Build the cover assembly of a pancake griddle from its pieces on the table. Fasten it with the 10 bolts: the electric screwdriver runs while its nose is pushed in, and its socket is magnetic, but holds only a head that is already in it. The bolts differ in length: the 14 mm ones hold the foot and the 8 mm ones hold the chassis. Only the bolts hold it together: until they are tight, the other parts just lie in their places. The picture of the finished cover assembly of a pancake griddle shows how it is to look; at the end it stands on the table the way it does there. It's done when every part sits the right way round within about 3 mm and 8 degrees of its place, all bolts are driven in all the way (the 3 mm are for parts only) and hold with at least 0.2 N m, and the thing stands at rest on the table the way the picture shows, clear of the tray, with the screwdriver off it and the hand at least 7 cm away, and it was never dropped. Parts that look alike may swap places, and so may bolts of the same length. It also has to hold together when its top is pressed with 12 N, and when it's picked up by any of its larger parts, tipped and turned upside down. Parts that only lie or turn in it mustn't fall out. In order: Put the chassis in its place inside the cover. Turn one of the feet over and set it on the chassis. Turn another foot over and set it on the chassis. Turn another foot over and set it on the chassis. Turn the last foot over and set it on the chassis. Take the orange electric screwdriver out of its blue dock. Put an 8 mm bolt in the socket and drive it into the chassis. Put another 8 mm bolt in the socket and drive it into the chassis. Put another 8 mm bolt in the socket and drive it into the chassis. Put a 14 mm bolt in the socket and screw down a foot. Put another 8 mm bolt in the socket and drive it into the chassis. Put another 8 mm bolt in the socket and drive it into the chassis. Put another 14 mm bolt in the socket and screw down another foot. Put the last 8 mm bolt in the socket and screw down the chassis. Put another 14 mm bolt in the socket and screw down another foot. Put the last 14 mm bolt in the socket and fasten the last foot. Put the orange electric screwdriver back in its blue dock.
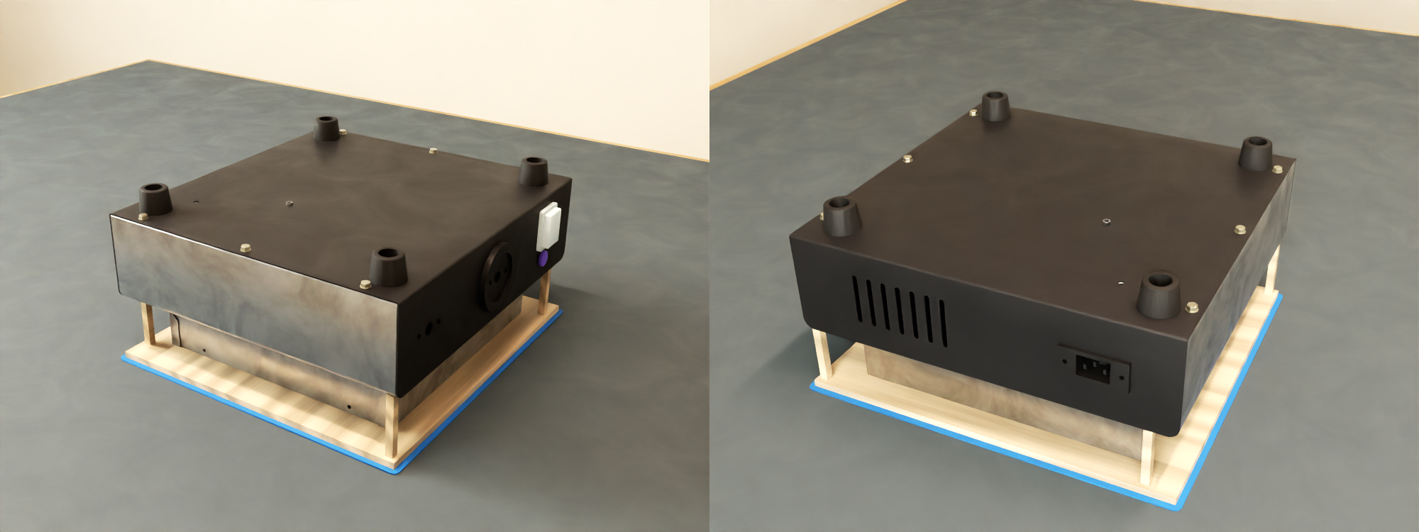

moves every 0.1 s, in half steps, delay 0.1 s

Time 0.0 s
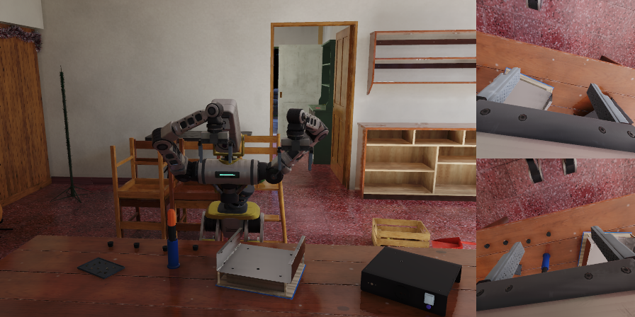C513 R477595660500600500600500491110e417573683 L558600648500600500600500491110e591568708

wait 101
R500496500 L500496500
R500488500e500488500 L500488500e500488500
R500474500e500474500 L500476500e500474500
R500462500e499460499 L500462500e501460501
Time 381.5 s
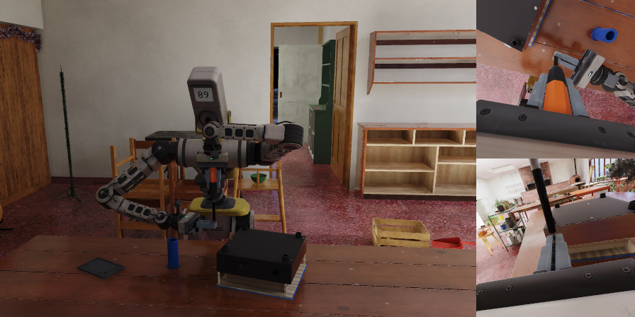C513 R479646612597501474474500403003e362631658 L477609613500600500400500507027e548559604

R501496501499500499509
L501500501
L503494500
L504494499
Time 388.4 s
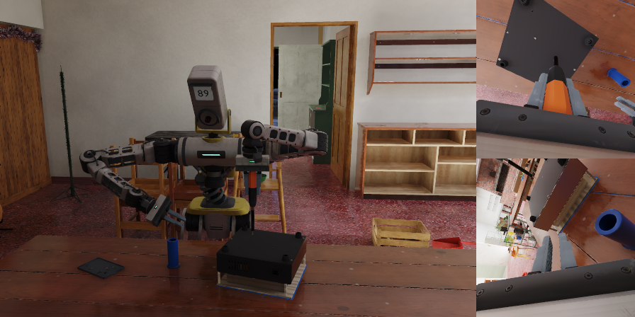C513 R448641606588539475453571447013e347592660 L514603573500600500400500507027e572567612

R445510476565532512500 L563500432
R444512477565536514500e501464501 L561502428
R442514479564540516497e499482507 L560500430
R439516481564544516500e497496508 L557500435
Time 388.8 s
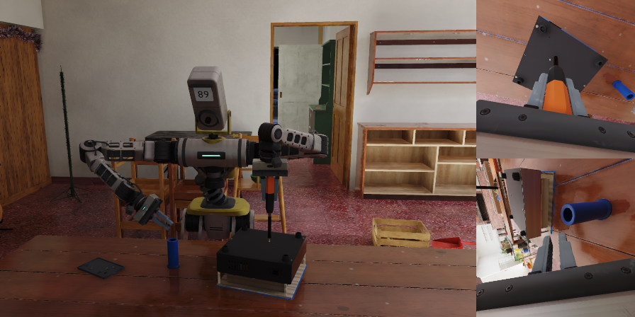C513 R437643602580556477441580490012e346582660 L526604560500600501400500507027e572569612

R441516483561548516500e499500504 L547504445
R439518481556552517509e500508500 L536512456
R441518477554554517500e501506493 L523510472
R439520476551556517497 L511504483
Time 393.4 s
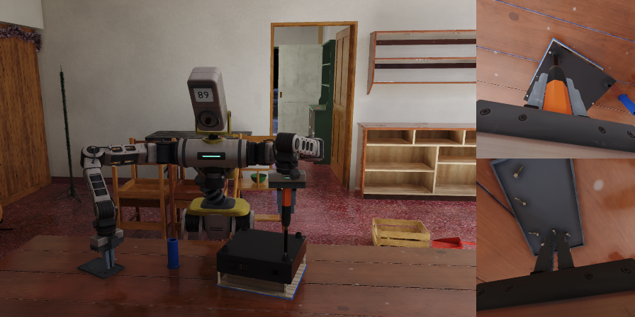C513 R383675584500600501556500583008e355585640 L538609545501600500400501507027e568572608

R501514501 L500506500
L500504500
R500502500 L500506500
R500502500500500500492
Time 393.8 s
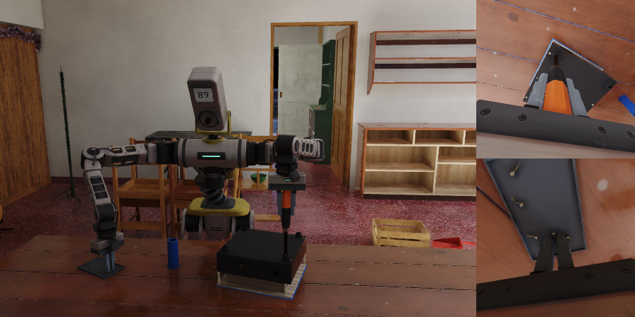C513 R384677584500600500556500583008e356586639 L538611545501600500400501507027e568572608

hold
hold
hold
hold
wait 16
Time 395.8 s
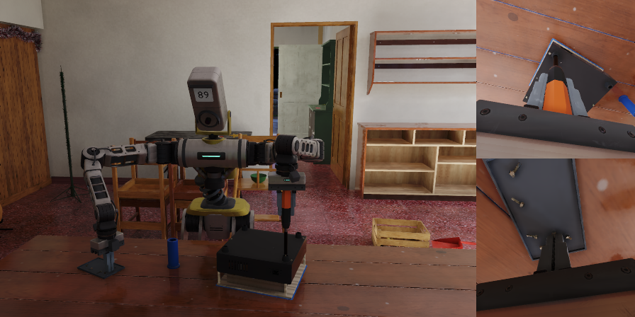C513 R384677584500600500556500583002e356586639 L538611545501600500400501507027e568572608

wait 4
R500500500 L501504499
R500496500 L501498499
R503488500499498499500 L499494499
R510472501497490494500 L499492499
R518458504496478490500 L500492500
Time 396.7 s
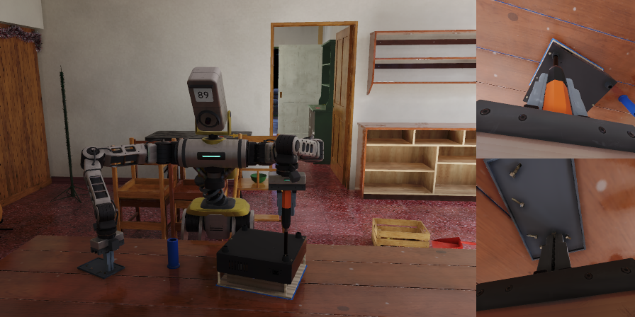C513 R384676584500600500555500583002e355586640 L538611545501600500400501507027e567572608

R531454509493460484500
R545456514489446477500 L501500501
R552460519483436474500 L500504500
R555464521480434474500 L500506500
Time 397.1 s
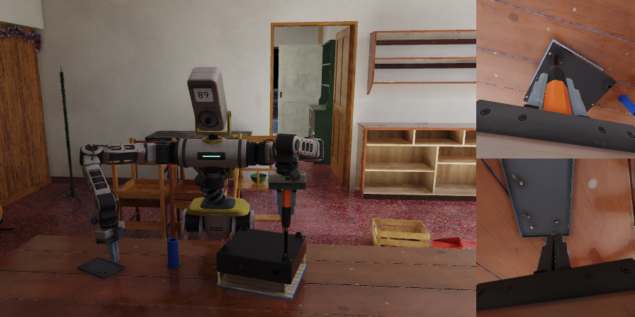C513 R390667586512599496531500595002e352584646 L538610545501600500400501507027e567572608

R556472523476434476500 L500506500
R556476523473434476500 L501504501
R558476521468434476500e489506531
R556476520465436476500 L500500500
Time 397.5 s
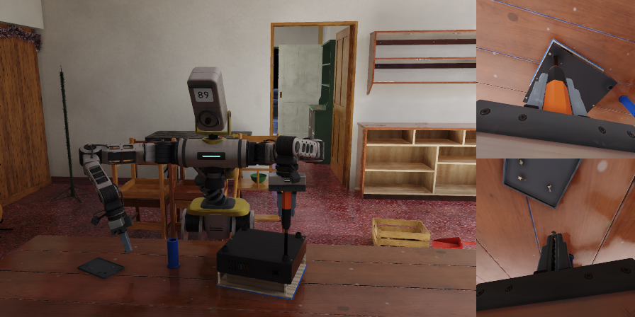C513 R401661590530595491489513599002e348585654 L538611545501600500400501507027e568572608

R556478523461438477500
R556478523458440480500
R556476523455442480500
R556476523452444480500
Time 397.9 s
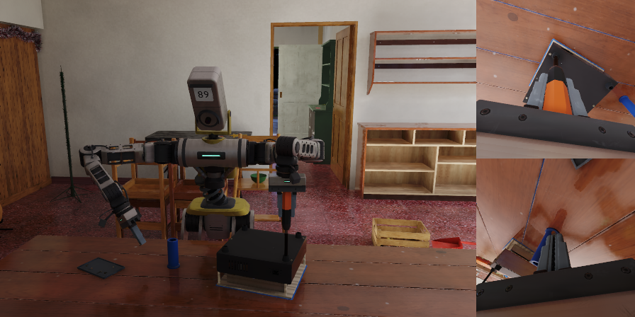C513 R413656594551585485452542577002e346587660 L538612545501600500400501507027e568572608

R556478523448448481500
R555480524444450483500
R556482523442454484500
R555484521439456484500
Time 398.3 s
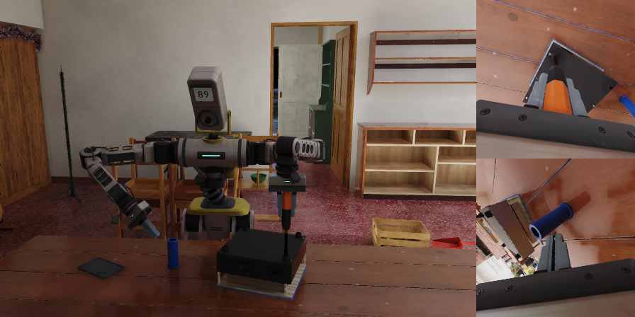C513 R427651600570568480436573526002e345590664 L538612545501600500400501507027e568572608

R554486523436458484500
R549486524435462486500
R548484526432466486500 L499498501
R549484524431470487500
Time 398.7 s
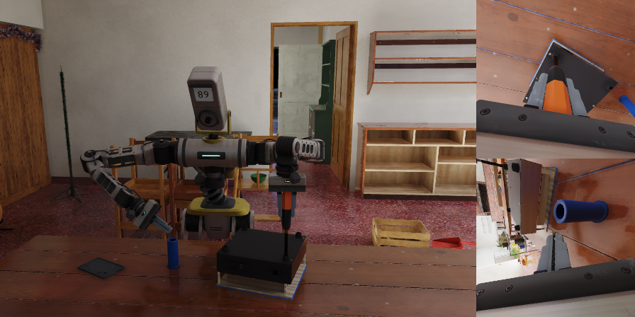C513 R438648605584550476445579472002e345594666 L538612545501600500400501507027e568572608

R552486524428474487500
R555490524428476487500
R556492523427480488500
R554494523425484487500
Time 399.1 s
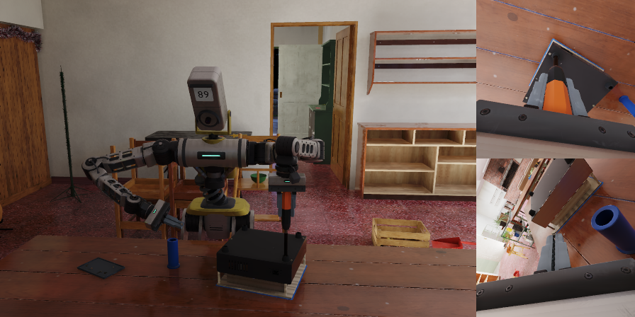C513 R448645609592531474460560431002e347603667 L538612545501600500400501507027e568572608

R548498523427490488500
R542504523434494490500e528576523
R531506517451496493500
R520506511467498496500
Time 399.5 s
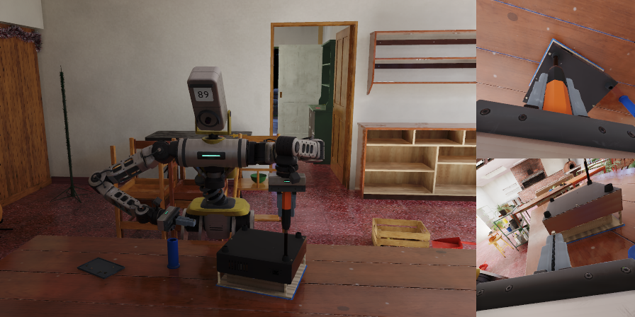C513 R460644614596506473472514405002e352620671 L538612545501600500400501507027e568572608

R510504507483498497500
hold
hold
hold
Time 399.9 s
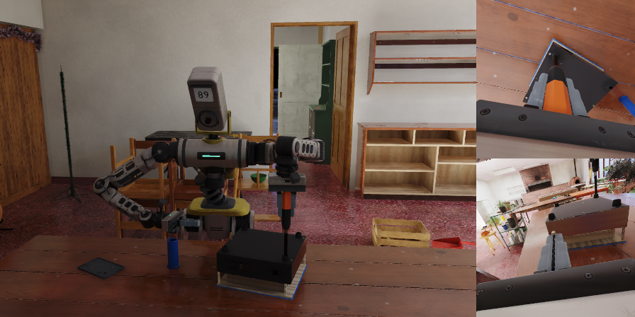C513 R462645616597499474474500403002e355625673 L538612545501600500400501507027e568572608

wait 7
L501498499
L500498497
L499498496
L499500496
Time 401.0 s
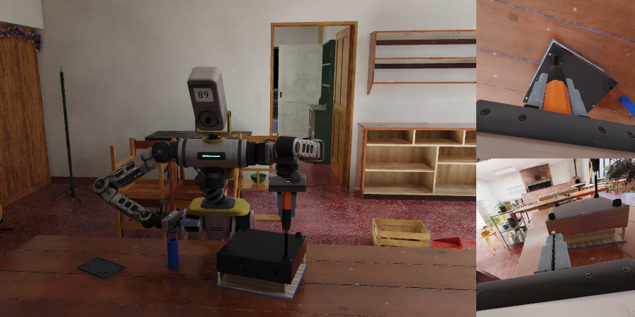C513 R462645616597499474474500403002e354625673 L538612544501600500400501507027e568572608

hold
hold
L500498503
L500500503
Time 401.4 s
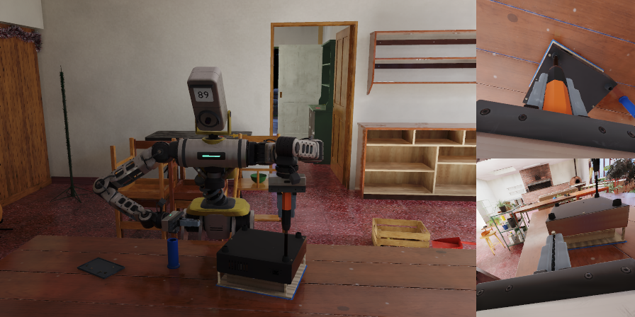C513 R462645616597499474474500403002e354625673 L538612544501600500400501507027e567573608

hold
L500502500
L500504500
L500504500
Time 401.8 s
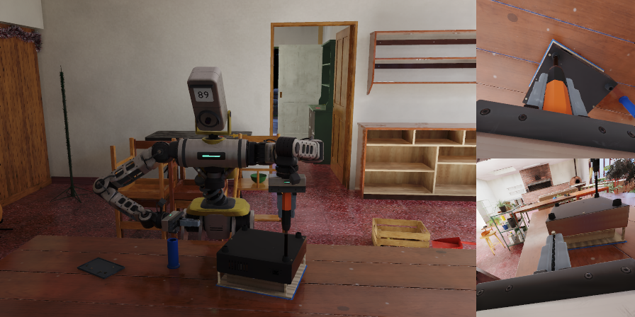C513 R462645616597499474474500403002e354625673 L538612544501600500400501507027e567573608

L500502497
hold
hold
L501502501
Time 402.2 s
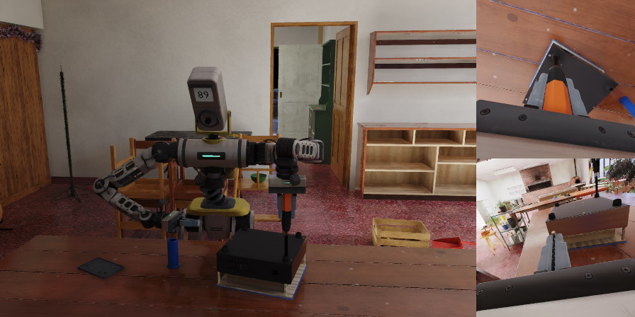C513 R462645616597499474474500403002e354625673 L538613544501600501400501507027e567573608

L501500504
L501500504
L499500504
L499500501
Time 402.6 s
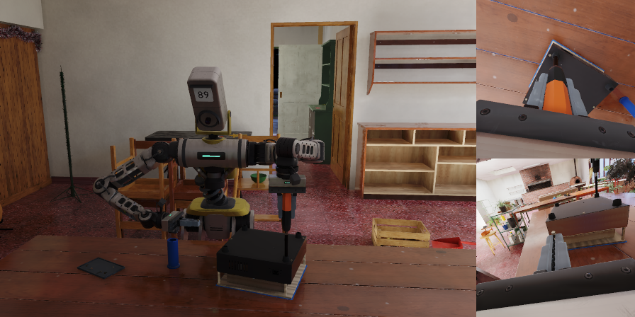C513 R462645616597499474474500403002e354625673 L538613544501600499400501507027e568573608

L499500499
L499500496
hold
L503500497
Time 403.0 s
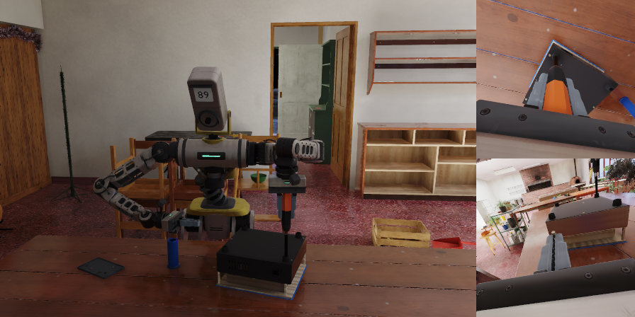C513 R462645616597499474474500403002e354625673 L538613544501600500400501507027e567573608

L504500499
L506500500
hold
L500500503
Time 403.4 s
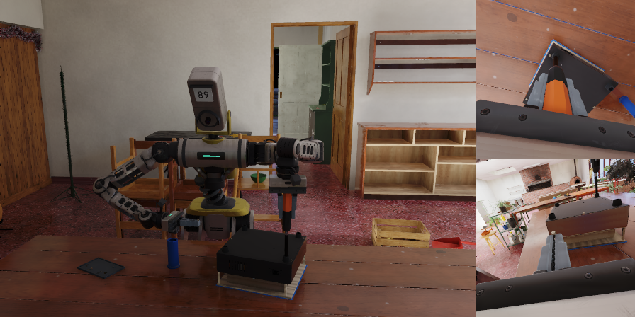C513 R462645616597499474474500403002e354625673 L538613544500600500400500507027e568573608

L497502500
L499506499
L499510499
L500512500
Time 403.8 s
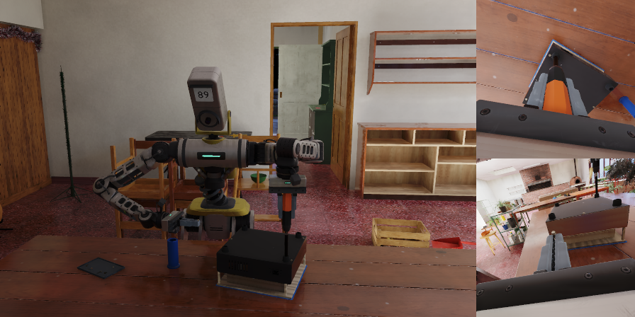C513 R462645616597499474474500403002e354625673 L538613544500600500400500507027e568573608

L500512500
hold
hold
hold
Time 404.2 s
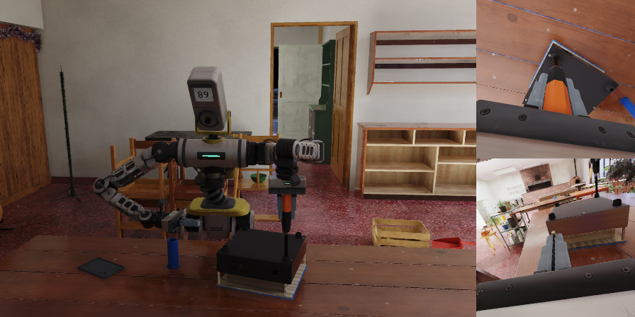C513 R462645616597499474474500403002e354625673 L538613544501600500400501507027e568573608

hold
hold
hold
hold
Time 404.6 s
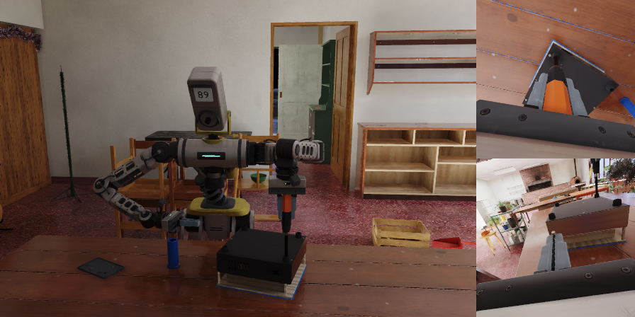C513 R462645616597499474474500403002e354625673 L538613544501600500400501507027e568573608

hold
hold
hold
hold
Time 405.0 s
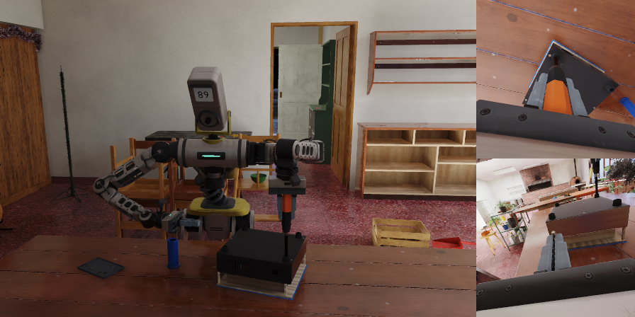C513 R462645616597499474474500403002e354625673 L538614544501600500400501507027e568573608

hold
hold
hold
hold
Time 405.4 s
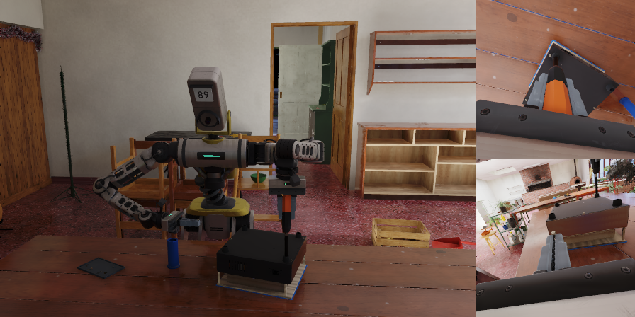C513 R462645616597499474474500403002e354625673 L538614544501600500400501507027e568574608

hold
L500510500
L500512500
L500512500
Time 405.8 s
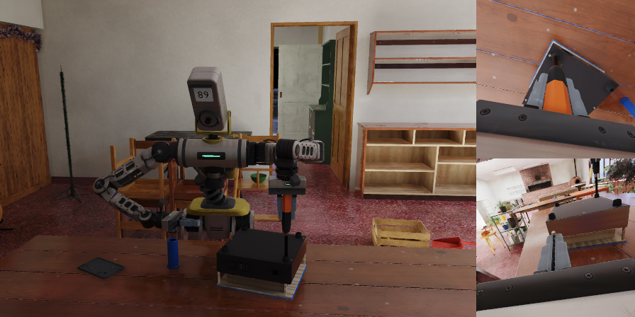C513 R462645616597499474474500403002e354625673 L538614544501600500400501507027e568574608

L500512500
hold
L501512499
hold
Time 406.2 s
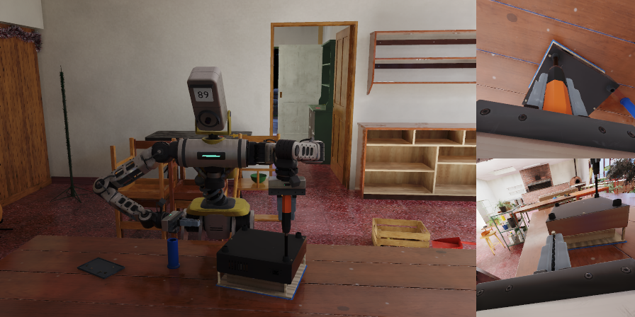C513 R462645616597499474474500403002e354625673 L538614544501600500400501507027e568574608

hold
L500510500
hold
hold
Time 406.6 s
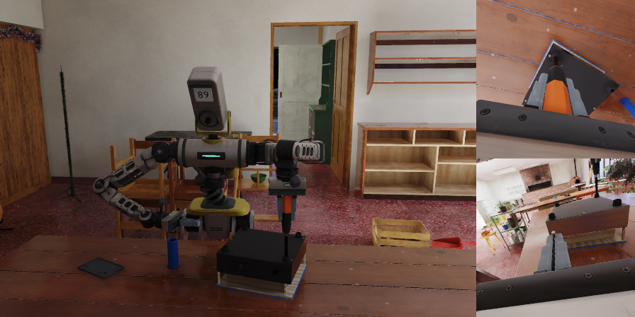C513 R462645616597499474474500403002e354625673 L538614544501600500400501507027e568574608

hold
hold
hold
hold
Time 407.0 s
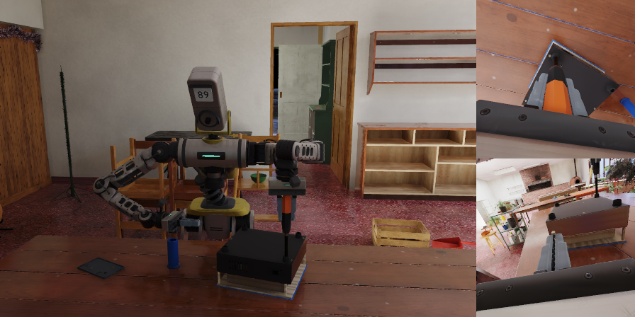C513 R462645616597499474474500403002e354625673 L538614544501600500400501507027e568574608

hold
hold
hold
hold
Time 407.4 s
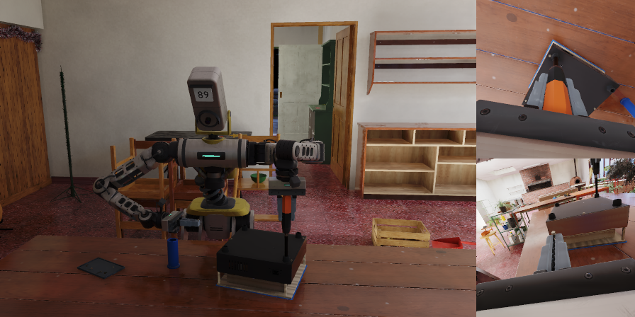C513 R462645616597499474474500403002e354625673 L538615544501600500400501507027e568574608

hold
hold
hold
hold
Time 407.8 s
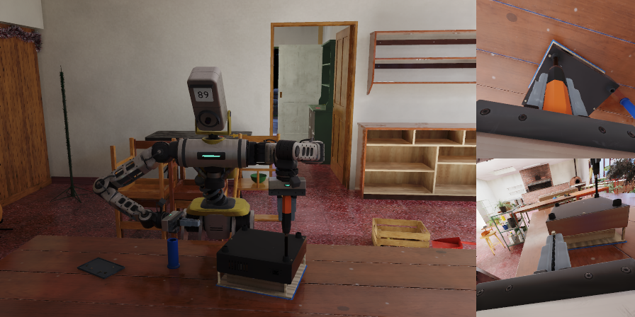C513 R462645616597499474474500403002e354625673 L538615544501600500400501506027e568574608

hold
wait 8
L500506500
L499502499
L499494499
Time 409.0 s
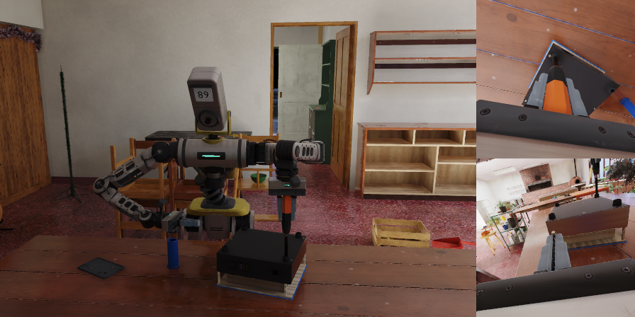C513 R462645616597499474474500403002e354625673 L538615544501600500400501507027e568574608

L497486500
L496470504
R503500500 L490454510
R510500499 L480456523
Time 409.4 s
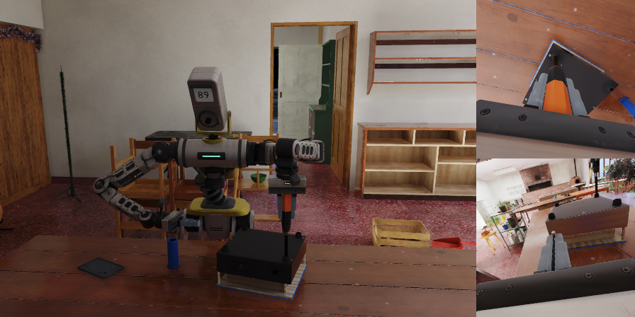C513 R463645616597499474474500403002e354625673 L538612544501600500400501507027e567573608

R523500494 L466468537
R534500492 L453478552
R542498489500500503500 L442488563e515488513
R548500489 L439494569
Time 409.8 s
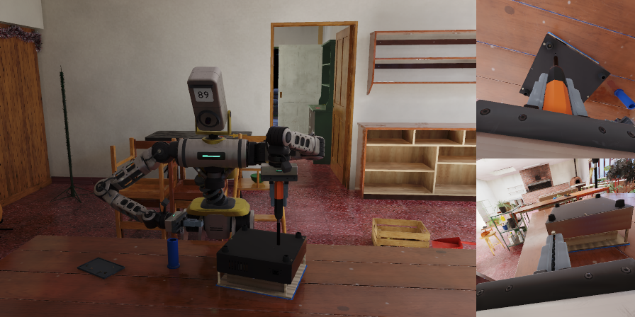C513 R466645615597499474474500403002e357628670 L533605550501600500400501507027e569570610

R550502488 L437496573
R541502487 L436496577
R528500492 L437494579
R517500497 L436494580
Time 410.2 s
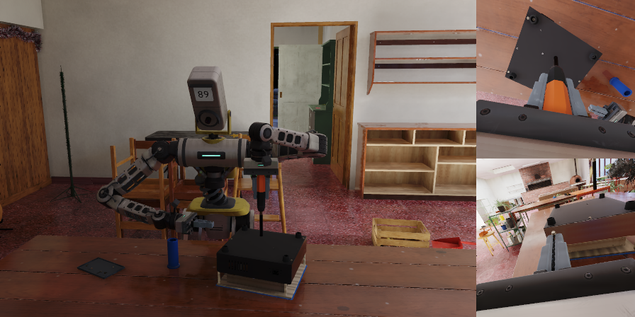C513 R477645612597500474474500403002e362633662 L518604567501600500400501507027e571568612

L432494579
L432496576
L430496572
L432496573e466476489
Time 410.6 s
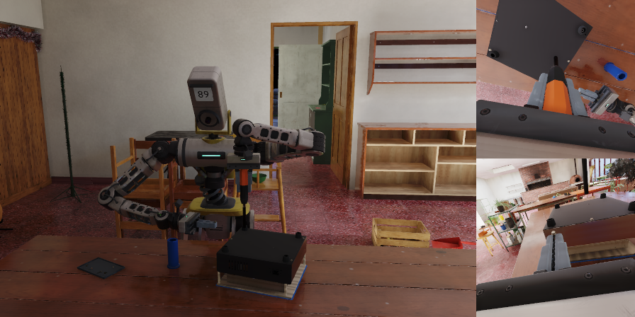C513 R479645612597501474474500403002e363633660 L506603582501600500400501507027e568566610

L433496577
L437494579
L442494575
L446496568
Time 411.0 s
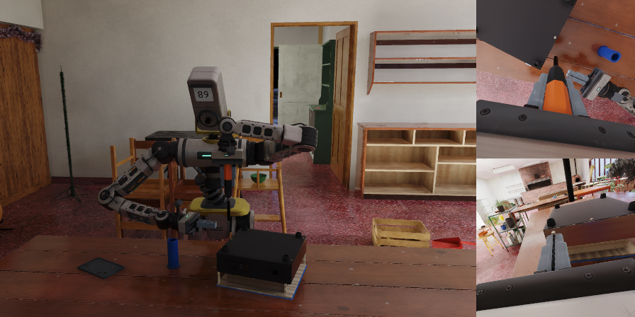C513 R479645612597500474474500403002e363633660 L492602598501600500400501507027e560561608

L452498556
L463500542
L477502525
L487502513
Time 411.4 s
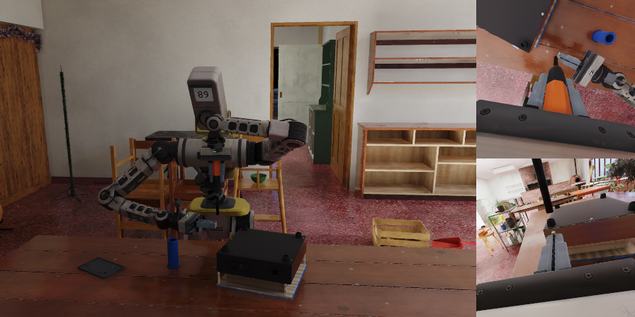C513 R479645612597500474474500403002e363633660 L480602612501600500400501507027e551557606

hold
hold
hold
hold
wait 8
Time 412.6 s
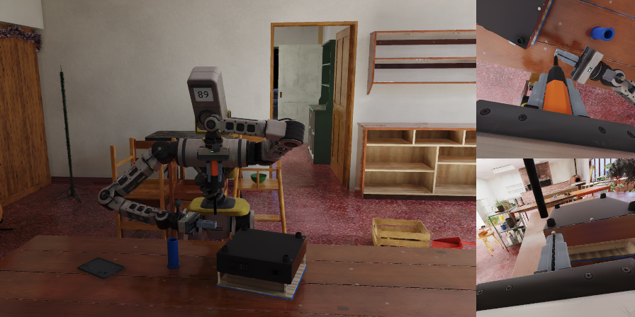C513 R479645612597500474474500403002e363633660 L478602614500600500400500507027e549556605

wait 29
R500500500500500500509
hold
hold
hold
hold
hold
hold
hold
hold
hold
hold
hold
hold
hold
hold
hold
hold
hold
hold
hold
hold
hold
hold
hold
hold
hold
hold
hold
hold
L500500500
L497504497
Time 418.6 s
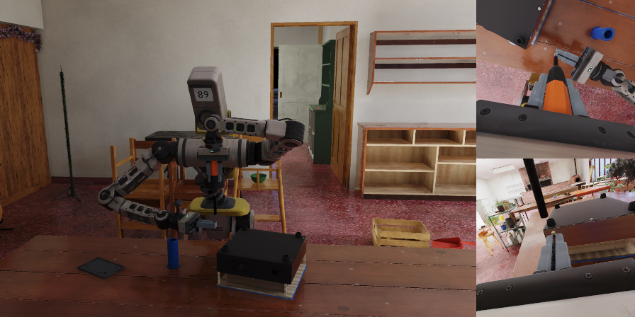C513 R479645612597500474474500403003e363633660 L478602614500600500400500507027e549556605

L496510493
L494516494
L496520496
L499520499
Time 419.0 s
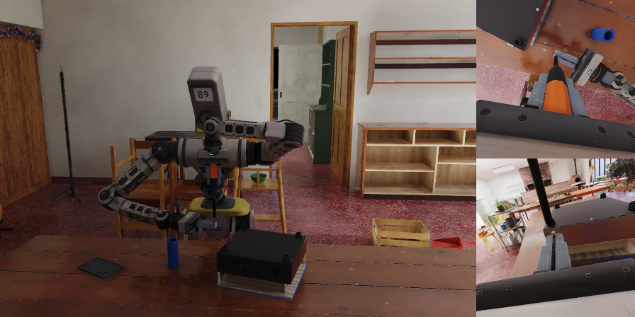C513 R479645612597501474474500403003e363633660 L477605613501600500400500507027e549557605

L500518500
L500516500
L500512500
R500498500500500500509
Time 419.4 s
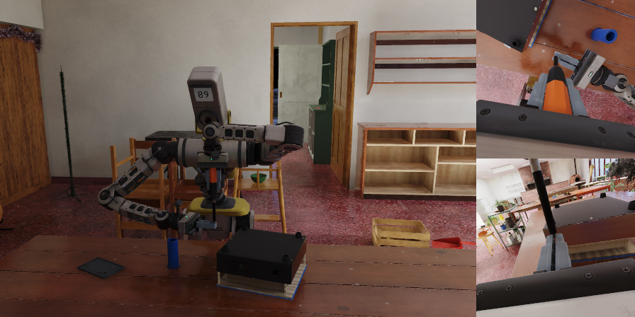C513 R479645612597501474474500403003e363633660 L477609613500600500400500507027e548559604

hold
R500496500499500499500 L503496500
L503492500
L503494500
